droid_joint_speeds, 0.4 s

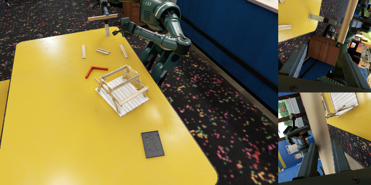R joints 60 60 -49 121 126 -52 47, 387 -75 330, 2 94 -35, 1 -35 -94, 24. L joints 67 79 -60 128 144 -50 31, 343 127 328, 2 -93 -36, -2 -36 93, 60. Torso joints 363. Base. Camera 667 1276 885, -26 -66 -70, -93 37 0

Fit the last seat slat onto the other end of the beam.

[-0.47, -0.43, 0.09, -0.01, 0.15, 0.53, -0.41, 1.00, -0.79, -0.28, 0.35, 0.11, 0.56, 0.48, -0.78, 0.45, 0.007, 0.000, 0.000, 0.000]
